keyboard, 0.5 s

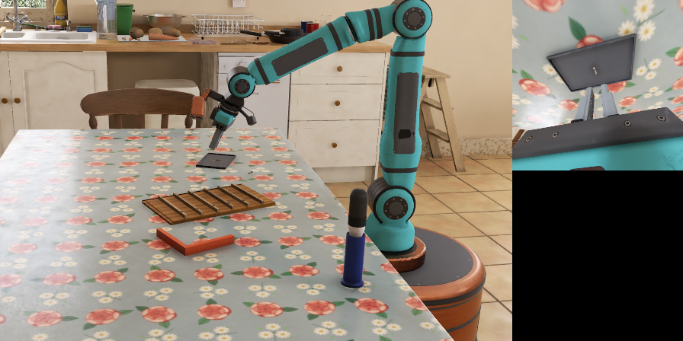R -116 578 2114, -36 93 8, -20 1 -98, 15. Base. Camera 1395, 1 30 95, 100 -3 0

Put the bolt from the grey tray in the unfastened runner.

> d2 r1 i3 j13 x3
